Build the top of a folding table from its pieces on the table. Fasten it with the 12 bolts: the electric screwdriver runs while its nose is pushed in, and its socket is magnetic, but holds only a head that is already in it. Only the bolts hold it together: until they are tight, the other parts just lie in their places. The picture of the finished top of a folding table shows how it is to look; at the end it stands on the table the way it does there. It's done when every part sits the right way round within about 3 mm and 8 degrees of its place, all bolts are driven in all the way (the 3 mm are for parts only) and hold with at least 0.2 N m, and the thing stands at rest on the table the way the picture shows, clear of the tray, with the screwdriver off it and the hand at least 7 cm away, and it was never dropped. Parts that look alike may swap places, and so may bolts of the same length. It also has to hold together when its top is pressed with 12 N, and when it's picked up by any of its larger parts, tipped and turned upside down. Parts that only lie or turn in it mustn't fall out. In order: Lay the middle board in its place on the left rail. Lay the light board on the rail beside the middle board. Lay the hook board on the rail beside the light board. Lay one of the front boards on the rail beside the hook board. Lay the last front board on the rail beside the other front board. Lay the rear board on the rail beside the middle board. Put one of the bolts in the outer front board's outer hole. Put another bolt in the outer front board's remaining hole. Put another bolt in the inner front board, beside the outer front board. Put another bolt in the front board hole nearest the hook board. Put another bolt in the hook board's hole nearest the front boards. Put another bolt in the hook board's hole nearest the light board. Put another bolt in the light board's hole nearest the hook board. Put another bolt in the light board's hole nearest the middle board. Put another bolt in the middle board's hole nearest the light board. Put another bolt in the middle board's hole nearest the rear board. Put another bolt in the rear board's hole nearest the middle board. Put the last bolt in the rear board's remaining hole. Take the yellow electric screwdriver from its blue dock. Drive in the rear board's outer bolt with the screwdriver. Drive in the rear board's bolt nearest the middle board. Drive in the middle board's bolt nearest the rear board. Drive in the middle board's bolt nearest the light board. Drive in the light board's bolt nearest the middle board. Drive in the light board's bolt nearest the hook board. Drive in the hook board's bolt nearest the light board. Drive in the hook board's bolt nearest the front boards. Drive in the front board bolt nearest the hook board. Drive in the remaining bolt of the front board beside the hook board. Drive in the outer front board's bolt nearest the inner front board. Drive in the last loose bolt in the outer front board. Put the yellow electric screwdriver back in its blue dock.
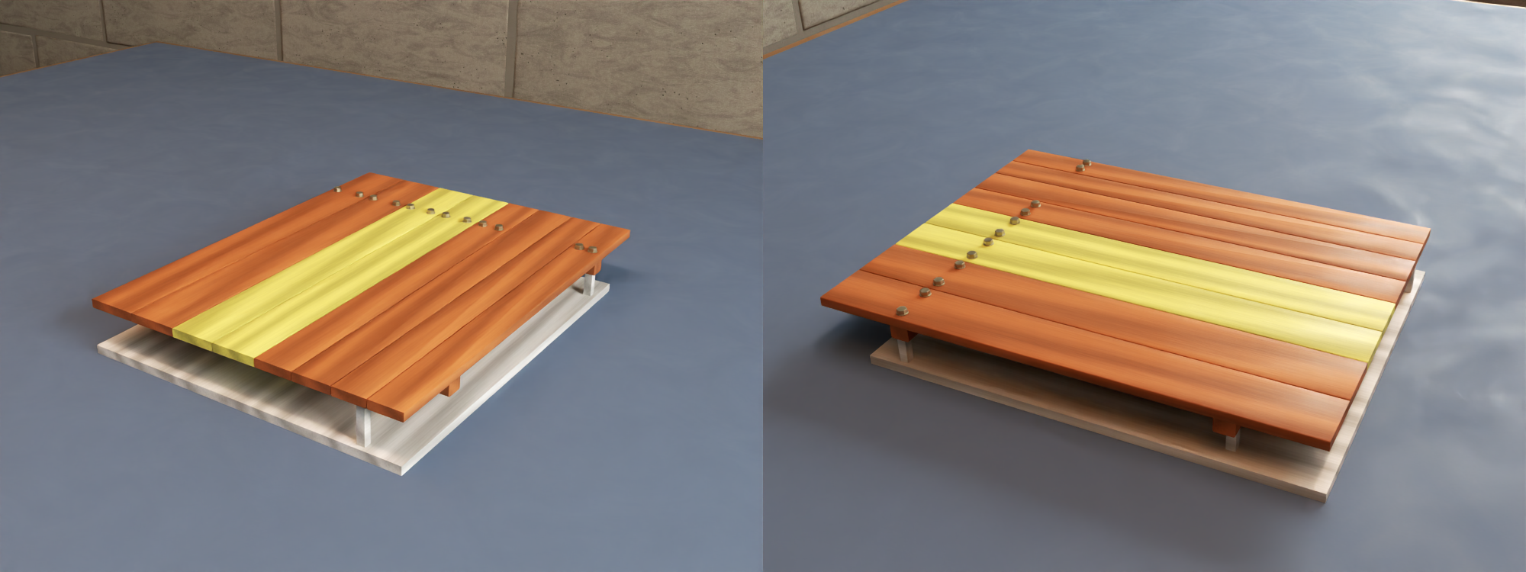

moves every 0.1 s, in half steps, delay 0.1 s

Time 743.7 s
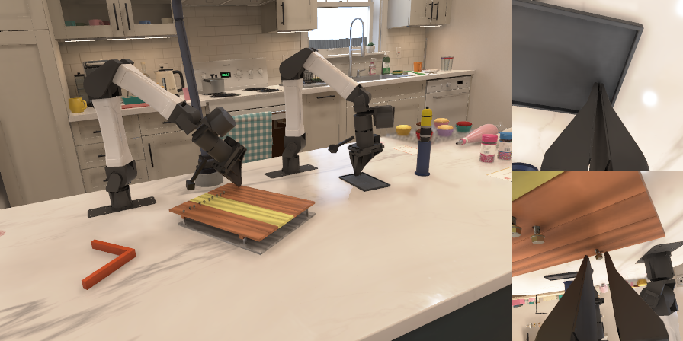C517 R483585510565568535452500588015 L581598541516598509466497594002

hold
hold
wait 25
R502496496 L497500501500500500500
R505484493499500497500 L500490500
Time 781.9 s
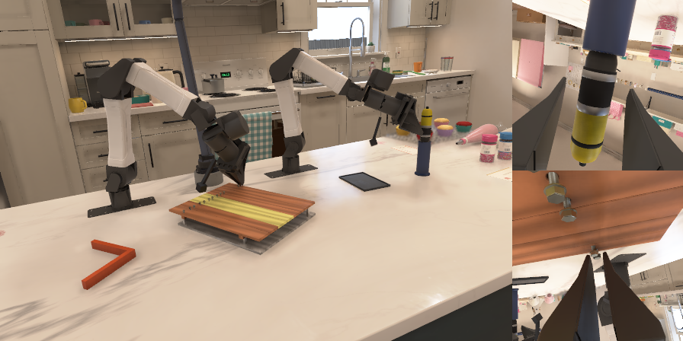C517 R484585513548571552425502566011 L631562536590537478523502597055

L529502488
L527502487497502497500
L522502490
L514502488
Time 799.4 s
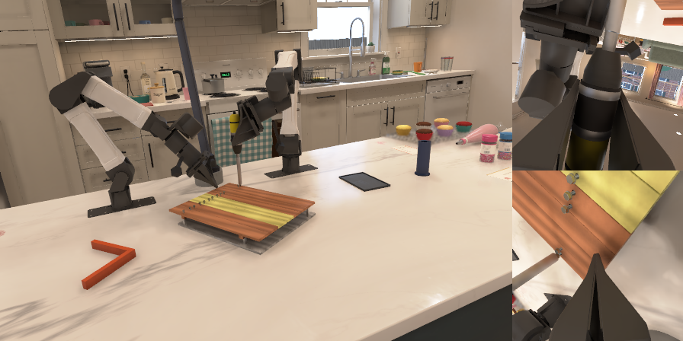C517 R465586510570572500428569510000 L477555508409539484519504402032

L501502503
L498502504
L498504499501498498500
L498506495
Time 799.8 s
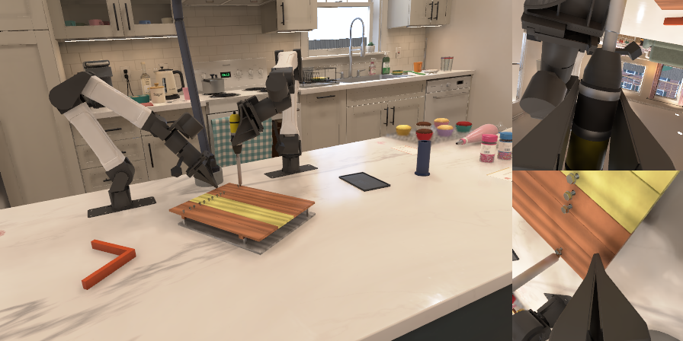C517 R465586510570572500428569510000 L477555508409539484518503402032

L499506493
L502506494503500499500
L502506494
L504506495
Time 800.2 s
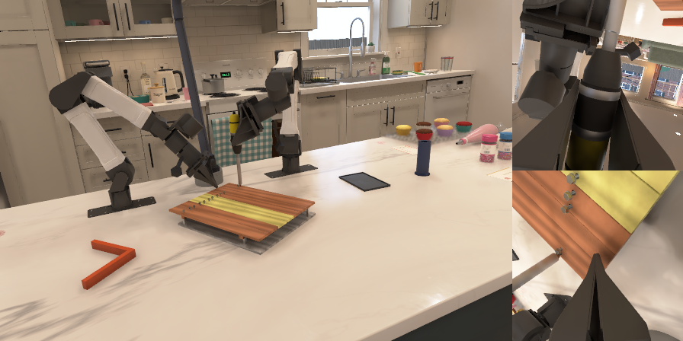C517 R465586510570572500429569510000 L477555508410539484519504402032

L506504500
L507504505498500499500
L504504506
L500504504499498497500
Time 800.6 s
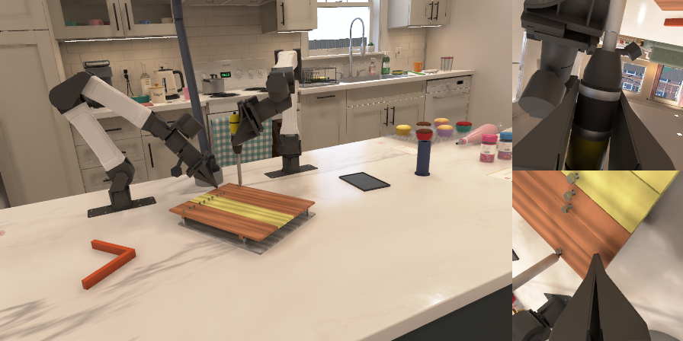C517 R465586510570572500428569510000 L478555508409539485518504402032

L499506502
L499510497502498496500
L502514496504498495500
L507520499507496494500
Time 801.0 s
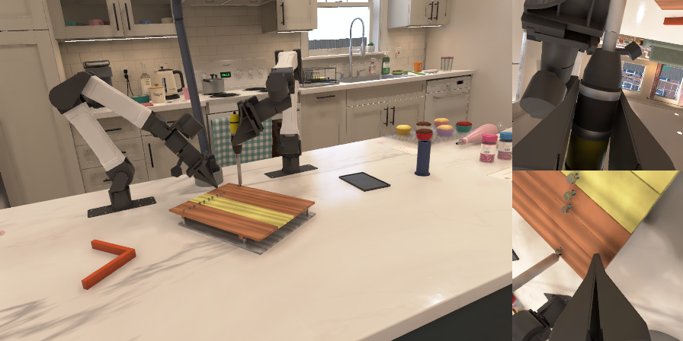C517 R465586510570572500428569510000 L477555508409539484518503402032

L510520502509496495500
L508524506509496493500
L508526506
hold
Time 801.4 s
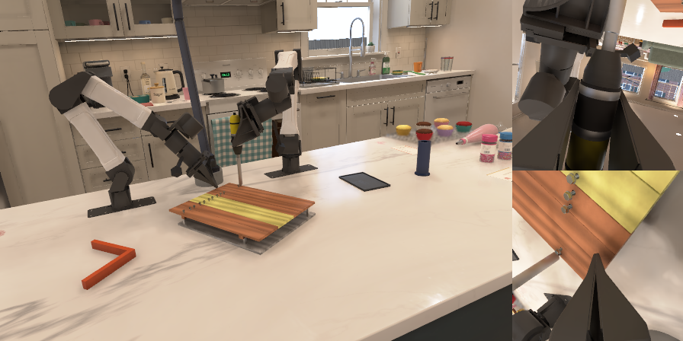C517 R465586510570572500429569510000 L478556508410540484519504402032

hold
hold
L508526506510496491500
hold
hold
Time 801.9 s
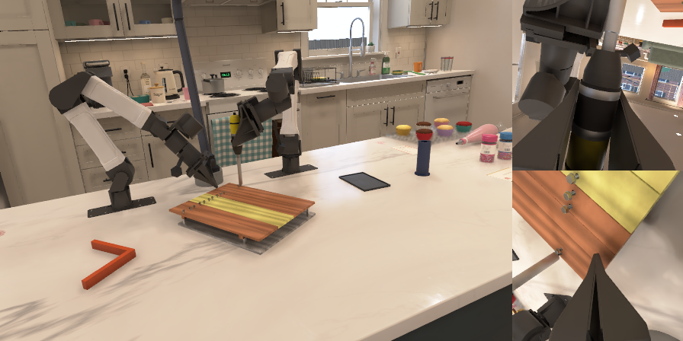C517 R465586510570572500428569510000 L477556508410540484519504402032

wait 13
L512534507513494490500
L514542508515492489500
L516552513519492486500
L523560518523492481500
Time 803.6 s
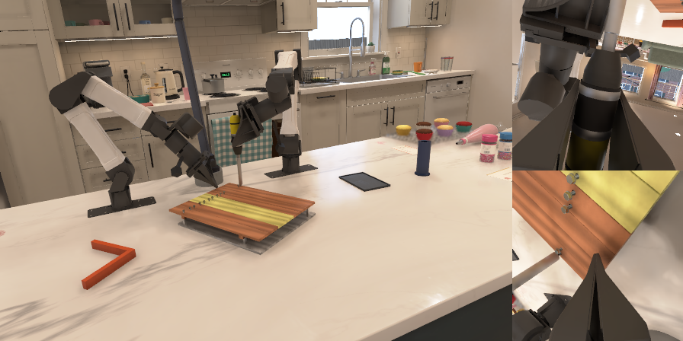C517 R465586510570572500428569510000 L478556508410540484520504402032

L524566521526490480500
L526572522528490479500
L528574520528488479500
hold
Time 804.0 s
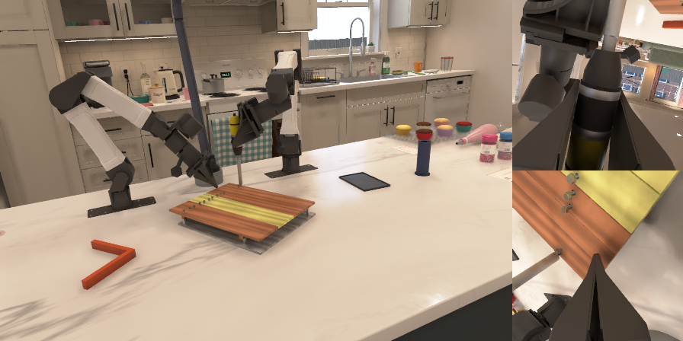C517 R465586510570572500428569510000 L478557508410541484519504402032

L526572522
hold
hold
L528572522
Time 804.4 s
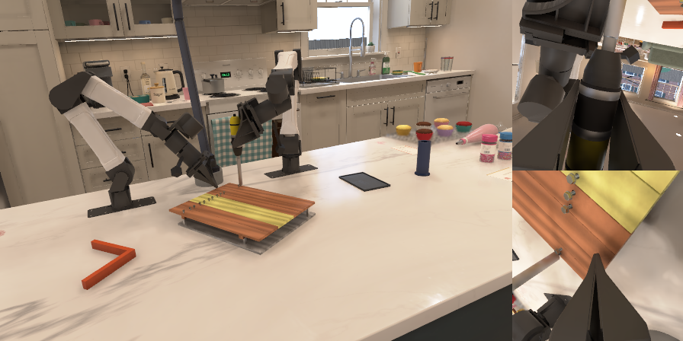C517 R465586510570572500429569510000 L478557508410540484519504402032

L528574522
hold
hold
L525574523
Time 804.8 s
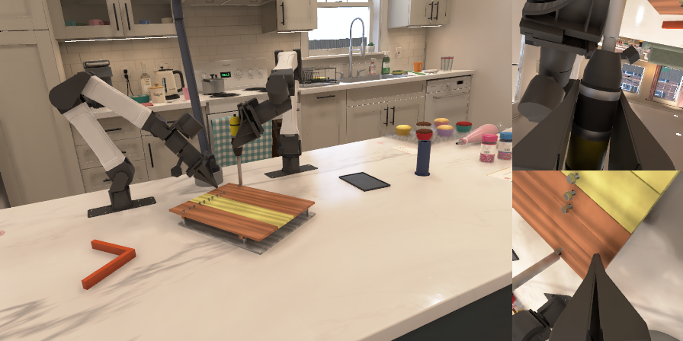C517 R465586510570572500428569510000 L478557508410540484519504402032

L526574522
L526574520529488477500
L526574522
hold
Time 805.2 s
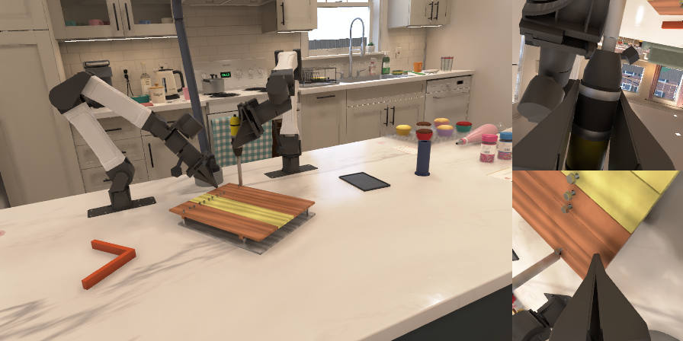C517 R465586510570572500428569510000 L478558508410540484519505402032

L526576522
hold
L528576520
hold
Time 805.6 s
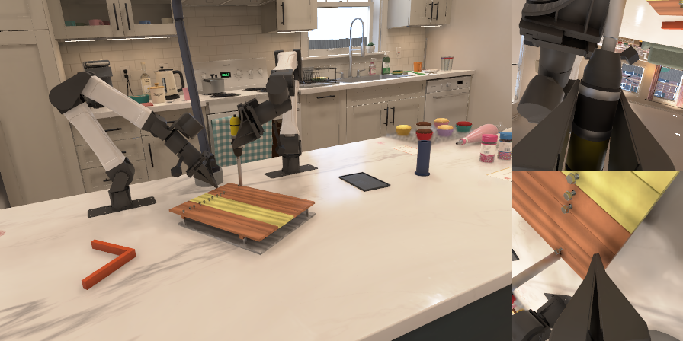C517 R465586510570572500428569510000 L478558508410540484519505402032

L527578524
L528578522
L528578522
hold
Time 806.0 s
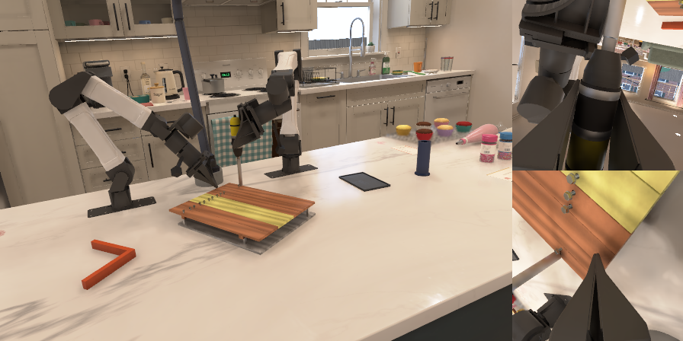C517 R465586510570572500429569510000 L478558508410540484520504402032

L528578522
hold
L526578522529490477500
hold
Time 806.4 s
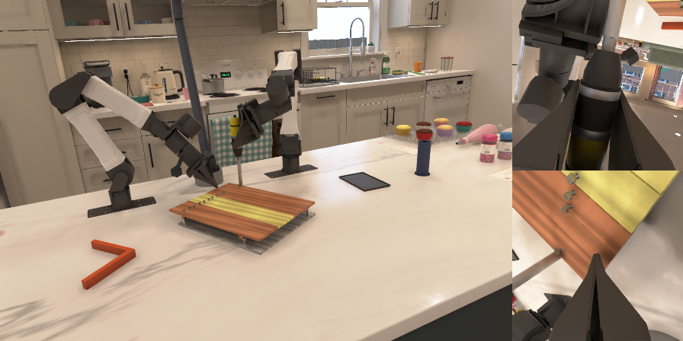C517 R465586510570572500428569510000 L478558508410540484519505402032

hold
hold
hold
hold
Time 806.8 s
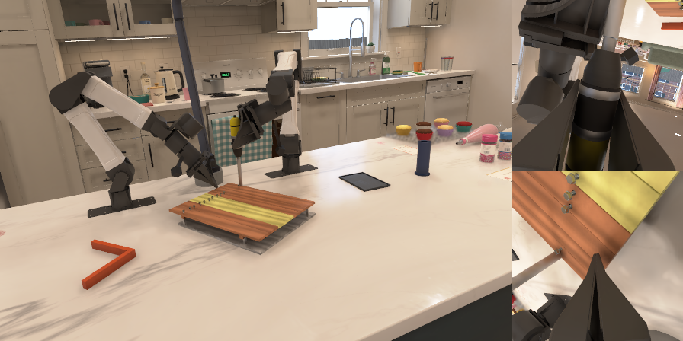C517 R465586510570572500429569510000 L478558508410540484519505402032

L528578520
hold
hold
L527578524
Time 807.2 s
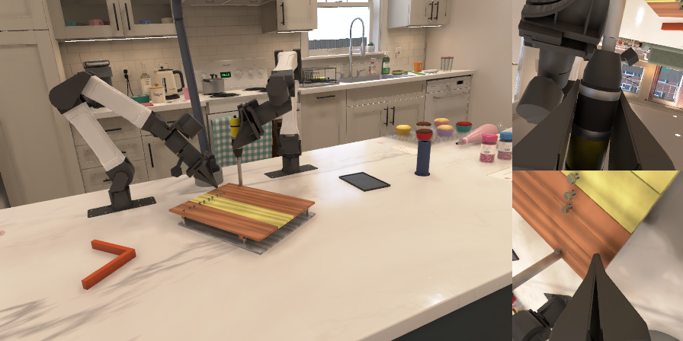C517 R465586510570572500429569510000 L478558507410540484519505402032

hold
hold
hold
hold
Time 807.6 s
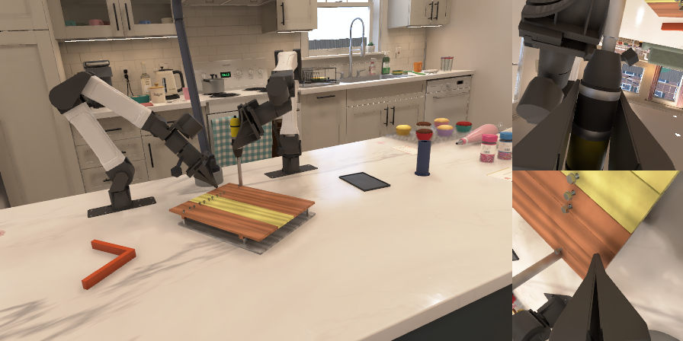C517 R465586510570572500429569510000 L478558508410540484519505402032

hold
hold
hold
hold
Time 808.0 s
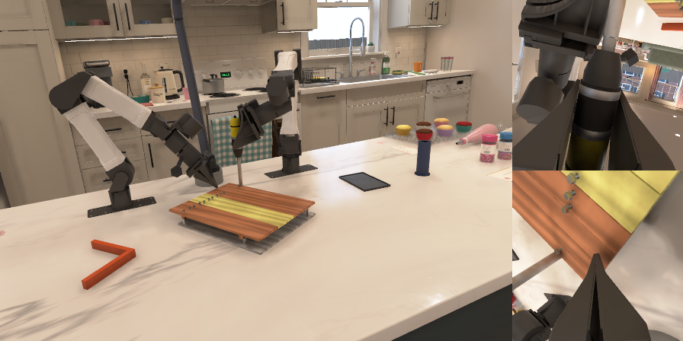C517 R465586510570572500429569510000 L478558508410540484519505402032

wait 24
L526572522
L525566519526490478500
L524558516523490481500
L518548514518492484500
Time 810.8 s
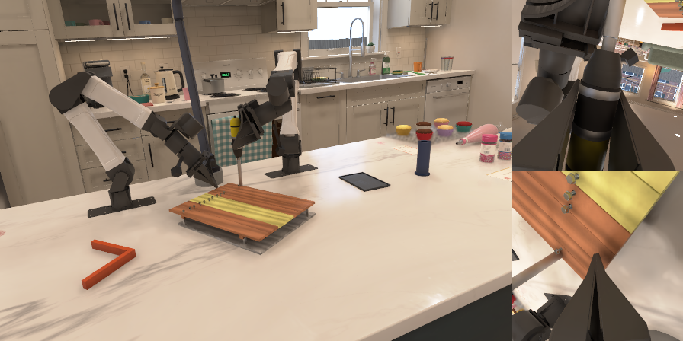C517 R465586510570572500429569510000 L478558507410540484519505402032

L512538512514494486500
L511526505510494491500
L507516503507496494500
L504506502502500496500
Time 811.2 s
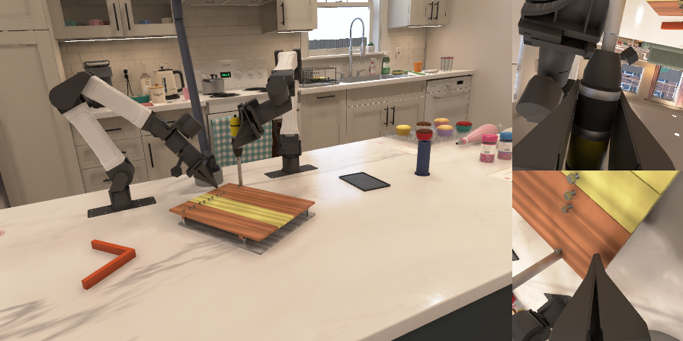C517 R465586510570572500429569510000 L478557508409539484519505402032

L500494500498502499500
L494484498495504502500
L492472494491504505500
L490462494485506509500
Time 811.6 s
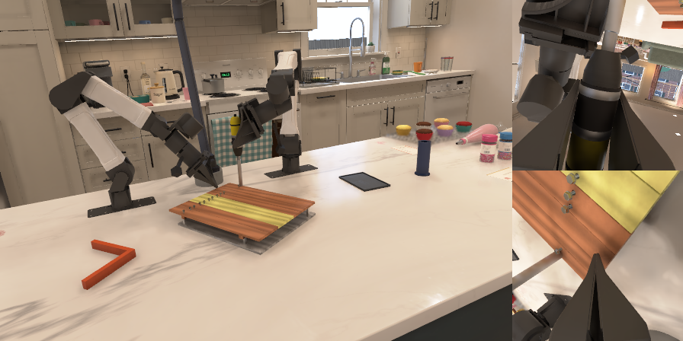C517 R465586510570572500429569510000 L477557508409539484519504402032

L486452492482508512500
L484442491479510513500
L483436489477510514500
L480434490476512516500
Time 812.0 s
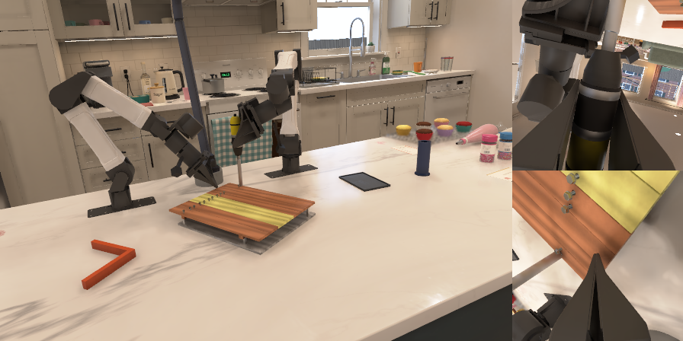C517 R465586510570572500429569510000 L477556507409538484519504402032

hold
hold
hold
hold
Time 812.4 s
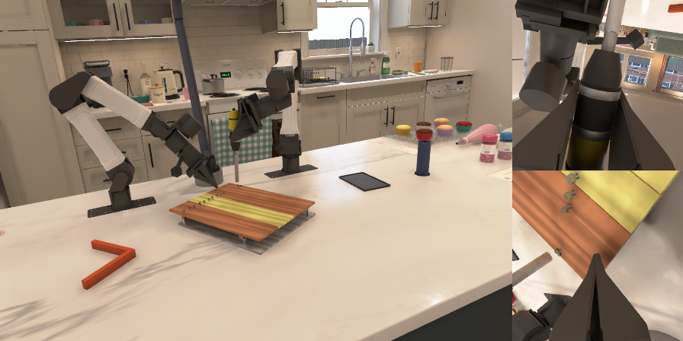C517 R465586510570572500429569510000 L476552507408535485516500401032

hold
hold
hold
hold
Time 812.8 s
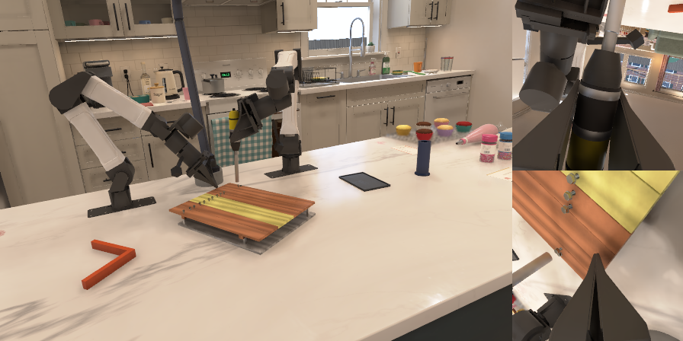C517 R465586510570572500429569510000 L476552507408535485516500401032

hold
hold
hold
hold
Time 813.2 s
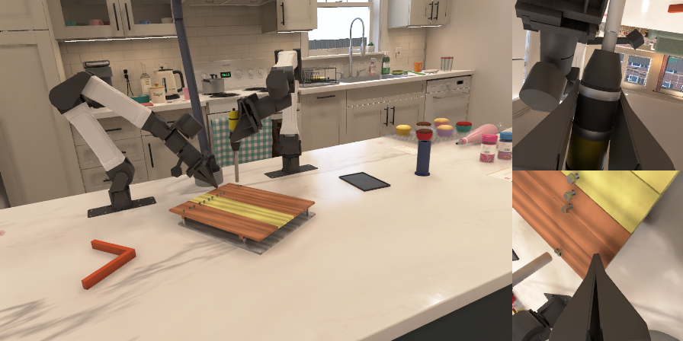C517 R465586510570572500429569510000 L476552507408535485516500401032

hold
hold
hold
hold
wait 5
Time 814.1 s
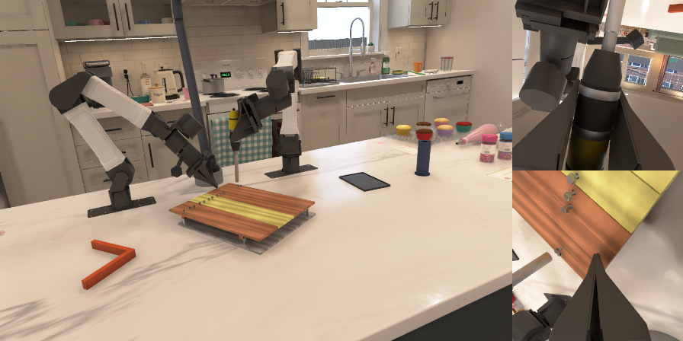C517 R465586510570572500429569510000 L476552507408535485516500401032

hold
hold
hold
hold
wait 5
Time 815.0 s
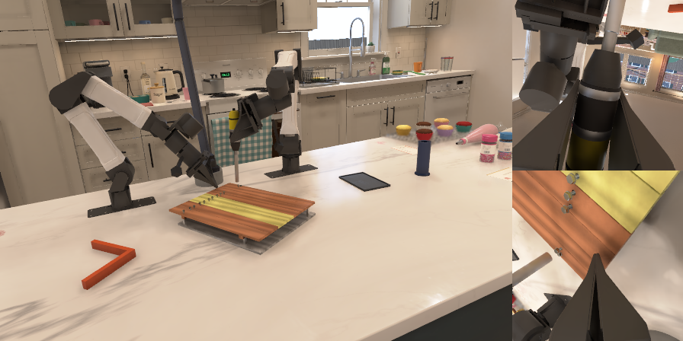C517 R465586510570572500429569510000 L476552507408535485516500401032

hold
hold
hold
hold
hold
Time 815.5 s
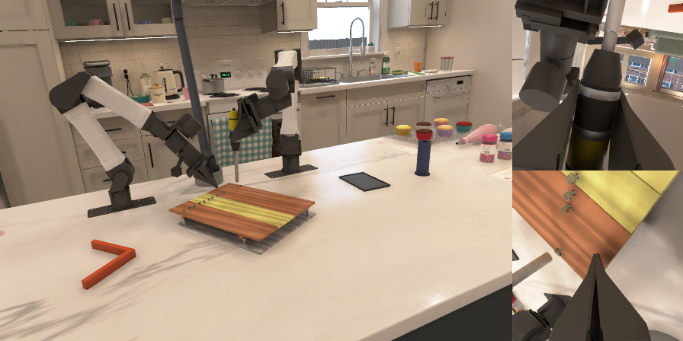C517 R465586510570572500429569510000 L476552507408535485516500401032

hold
hold
hold
hold
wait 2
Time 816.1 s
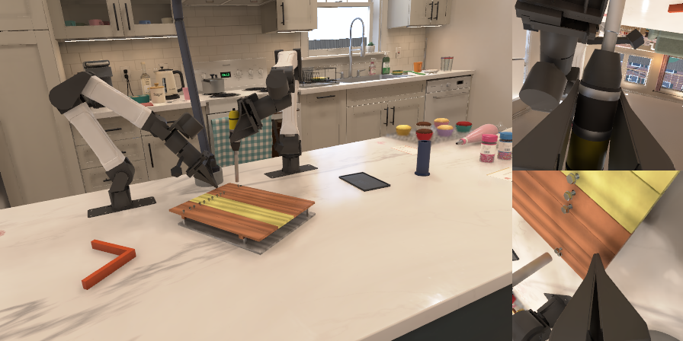C517 R465586510570572500429569510000 L476552507408535485516500401032

hold
hold
hold
hold
hold
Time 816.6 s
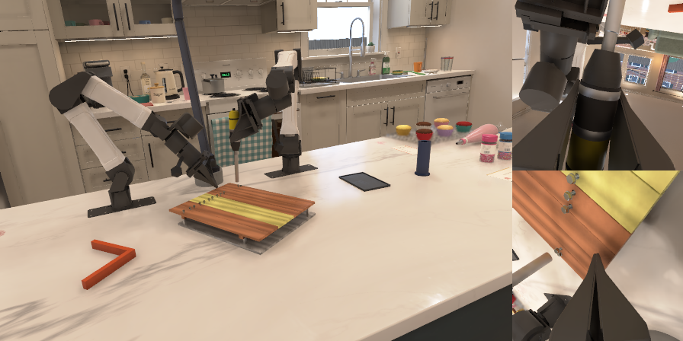C517 R465586510570572500429569510000 L476552507408535485516500401032

hold
hold
hold
hold
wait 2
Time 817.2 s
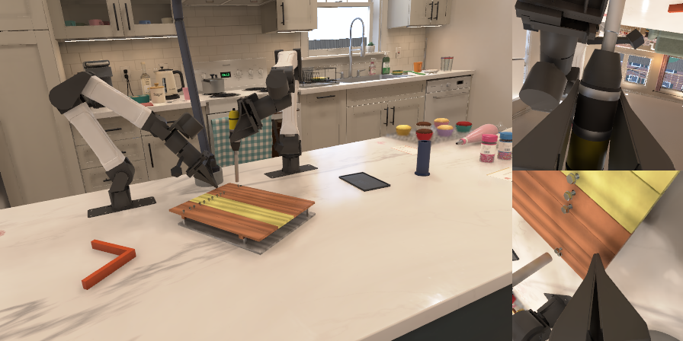C517 R465586510570572500429569510000 L476552507408535485516500401032

hold
hold
hold
hold
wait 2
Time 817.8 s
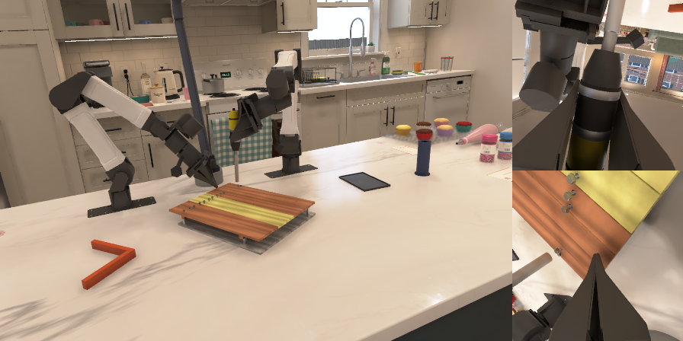C517 R465586510570572500429569510000 L476552507407535485516500401032

hold
hold
hold
hold
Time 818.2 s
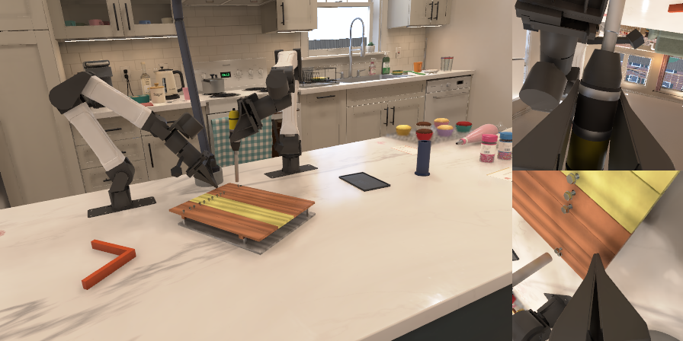C517 R465586510570572500429569510000 L476552507407535485516500401032

hold
hold
hold
hold
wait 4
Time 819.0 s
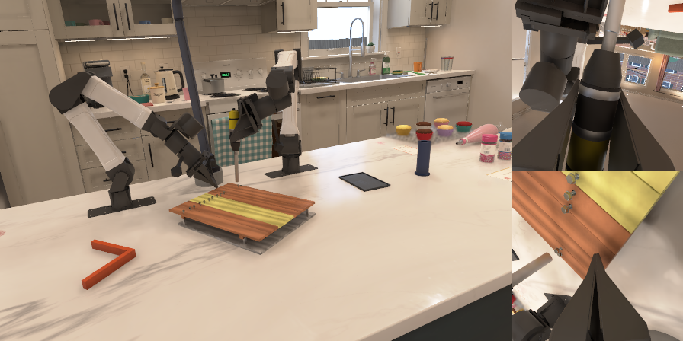C517 R465586510570572500429569510000 L476552507407535485516500401032

hold
hold
hold
hold
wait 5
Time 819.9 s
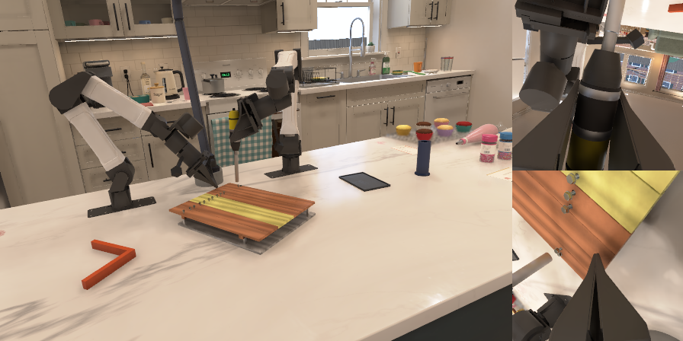C517 R465586510570572500429569510000 L476552507407535485516500401032

hold
hold
hold
hold
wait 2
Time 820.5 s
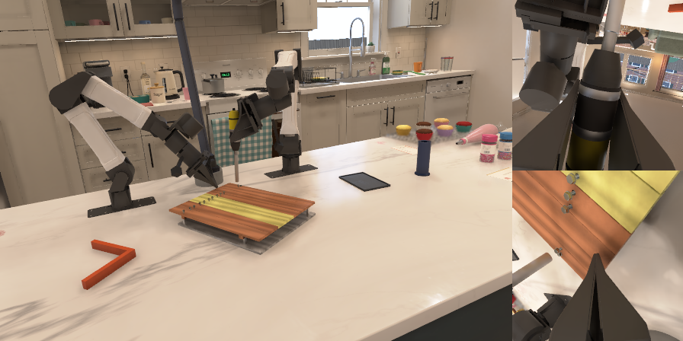C517 R465586510570572500429569510000 L476552507407535485516500401032

hold
hold
hold
hold
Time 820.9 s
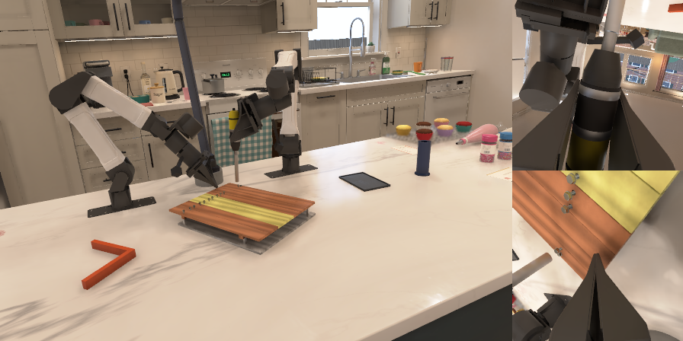C517 R465586510570572500429569510000 L476552507407535485516500401032

hold
hold
hold
hold
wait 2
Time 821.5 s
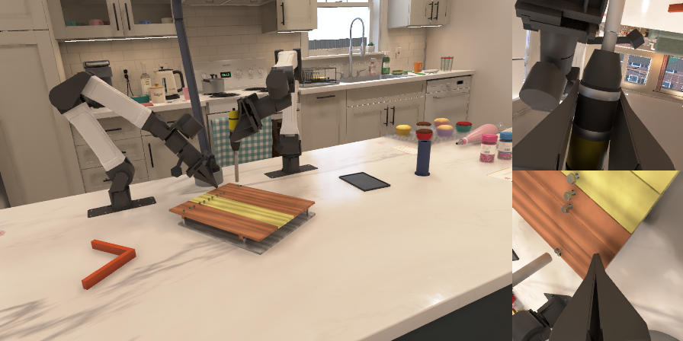C517 R465586510570572500429569510000 L476552507407535485516500401032

hold
hold
hold
hold
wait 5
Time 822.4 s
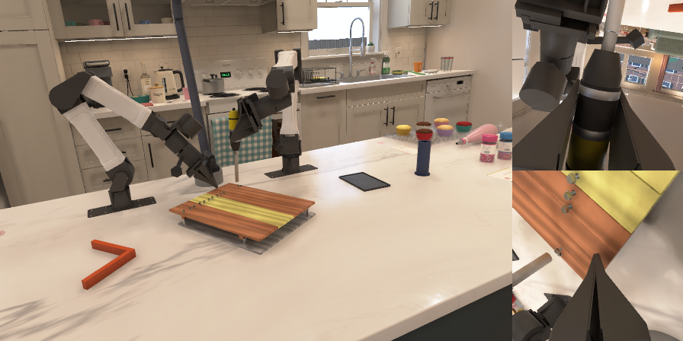C517 R465586510570572500429569510000 L476552507407535485516500401032

L492472494
L490478492491504505500
L490484494494502504500
L493488491495500502500
L492488492
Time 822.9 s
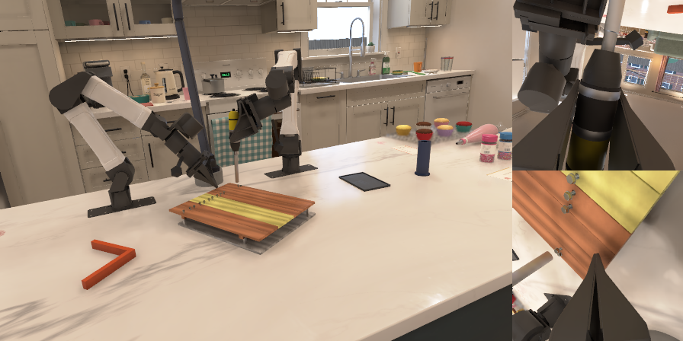C517 R465586510570572500429569510000 L476553506408536484517501401032

L492488492495502502500
L494490493496502500500
L495496496498500499500
L499498497500500500500
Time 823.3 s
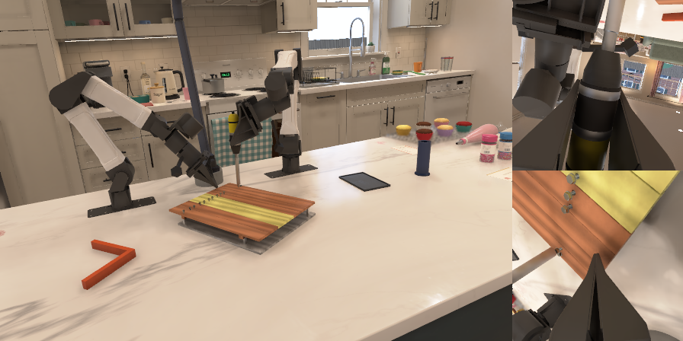C517 R465586510570572500429569510000 L476555506409538484518502402032

L504504500501498498500
L505504504
L504504506
L500502504
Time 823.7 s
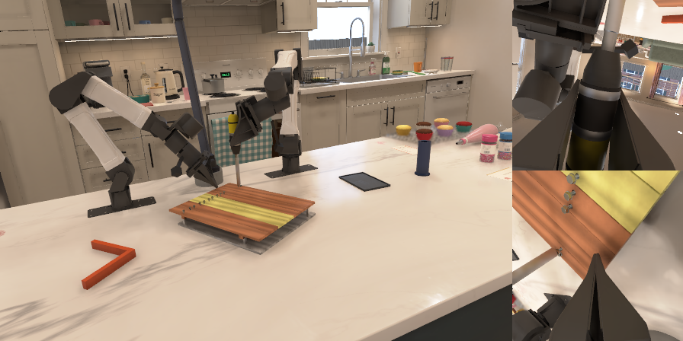C517 R465586510570572500429569510000 L477555506409539483519503402032

L496504505
L494506500
L493506497
L496506494503500499500
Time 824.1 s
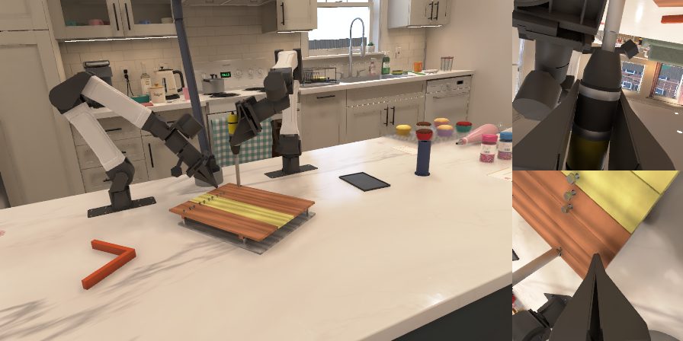C517 R465586510570572500429569510000 L476555506409539483519502402032

L500504494
L502500494502500501500
L503502497
L504502500
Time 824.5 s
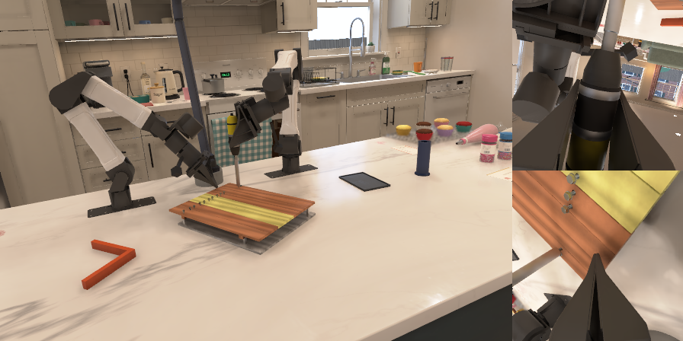C517 R465586510570572500429569510000 L476556505410540483520504402032

L505500504498500499500
hold
L501498503
L501504503501498498500
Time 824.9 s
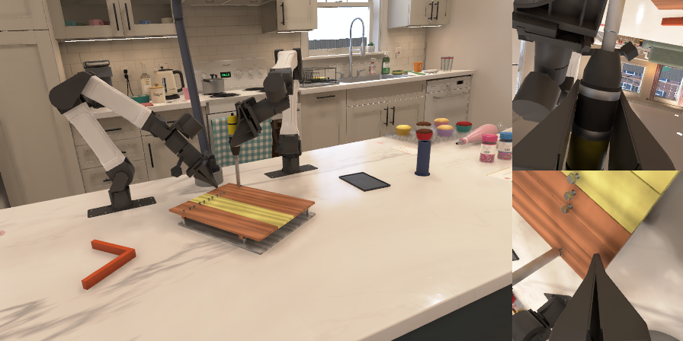C517 R465586510570572500429569510000 L476556506409539484519503402032

L504514502504496495500
L507522503507496494500
L509526504509496493500
L508530506510496491500
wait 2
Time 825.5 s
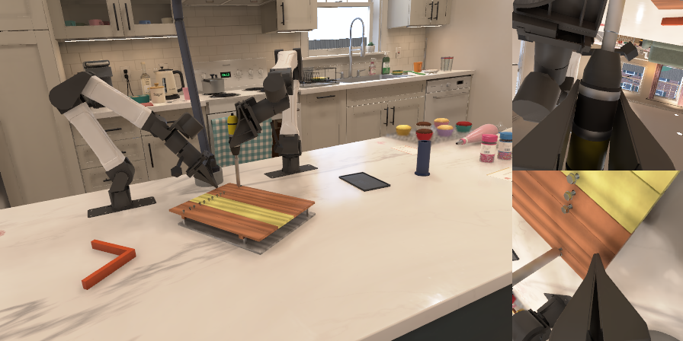C517 R465586510570572500429569510000 L476556506410539484519503402032

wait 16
L510530506
L512536507513494490500
L513546510516494487500
L518556514520492484500
L523564518525490482500
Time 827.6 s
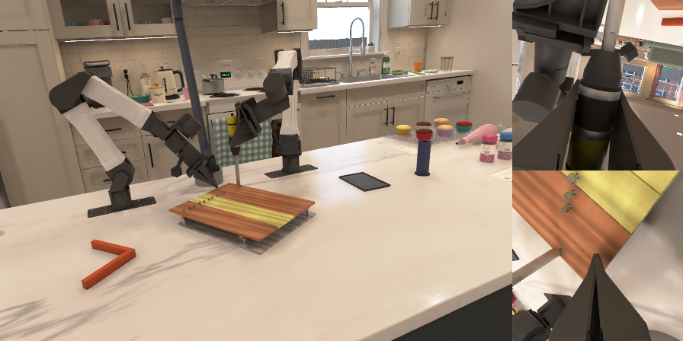C517 R465586510570572500429569510000 L476556506410540484519504402032

L523570523528490479500
L527576524529490477500
L529578523
hold
